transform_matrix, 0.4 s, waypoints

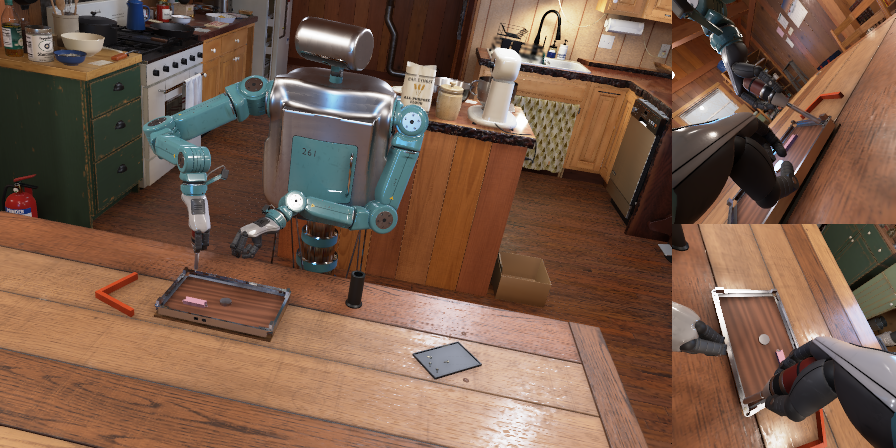R 470 -258 154, -32 -20 -93, 81 45 -37, 25, tips 16 25 124, 24 66 125, 7 66 124. L 393 -162 75, 37 -22 -91, -78 46 -42, 2, tips 17 -35 107, 18 -60 108, 6 -43 74. Base. Camera 1767 234 911, -89 -9 -44, -16 98 12
right matrix: -0.490 0.811 -0.318 0.470 0.871 0.449 -0.199 -0.258 -0.018 -0.375 -0.927 0.154; gripper: 0.025; thumb: 0.016 0.025 0.124; index: 0.024 0.066 0.125; middle: 0.007 0.066 0.124
left matrix: -0.510 -0.779 0.365 0.393 -0.860 0.461 -0.217 -0.162 0.000 -0.425 -0.905 0.075; gripper: 0.002; thumb: 0.017 -0.035 0.107; index: 0.018 -0.060 0.108; middle: 0.006 -0.043 0.074
base: 0.000 0.000 0.000

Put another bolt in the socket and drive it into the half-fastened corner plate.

right matrix: -0.490 0.812 -0.318 0.469 0.872 0.448 -0.199 -0.258 -0.019 -0.374 -0.927 0.151; gripper: 0.011; thumb: 0.018 0.058 0.111; index: 0.021 0.052 0.120; middle: 0.006 0.053 0.119
left matrix: -0.510 -0.779 0.365 0.393 -0.860 0.461 -0.217 -0.162 0.001 -0.425 -0.905 0.075; index: 0.018 -0.059 0.108
